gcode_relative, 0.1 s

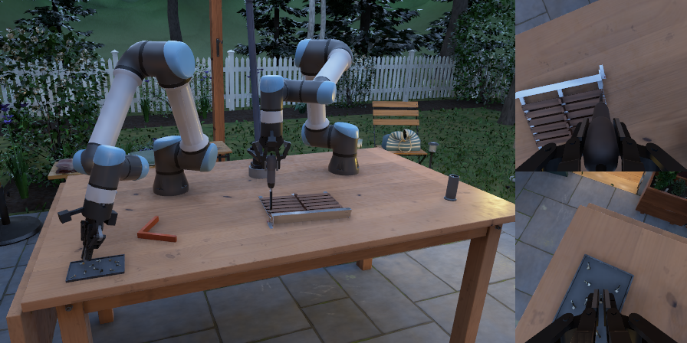R 597 -709 53, 14 -31 -94, -92 -38 -1, 6. L 443 -110 204, 1 1 -100, -34 -94 -1, 34. Camera 1639 -570 612, -90 31 -32, 32 95 1

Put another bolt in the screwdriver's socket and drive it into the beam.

T1 G91 G1 X0.0 Y0.0 Z0.0 A0.0 B0.0 C0.0 S8.0
T2 G91 G1 X-0.9 Y0.3 Z-1.4 A0.0 B0.0 C0.0 S24.4
